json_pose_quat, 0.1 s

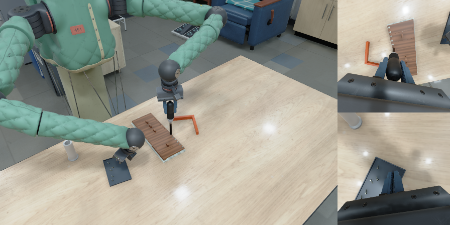R 676 -171 778, -47 -18 -87, -35 94 -1, 6. L 712 98 942, 0 0 -100, -50 -86 0, 32. Base. Camera 1422 -450 1693, -61 46 -65, 62 78 -2
{"right": {"position": [0.676, -0.171, 0.778], "rotation": [0.255, 0.171, -0.950, 0.049], "gripper": 0.006}, "left": {"position": [0.712, 0.098, 0.942], "rotation": [0.000, -0.965, 0.261, 0.001], "gripper": 0.032}, "base": [0.000, 0.000, 0.000]}

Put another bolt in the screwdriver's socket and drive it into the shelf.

{"right": {"rotation": [0.254, 0.171, -0.951, 0.049], "gripper": 0.000}, "left": {"position": [0.711, 0.098, 0.941], "gripper": 0.000}}
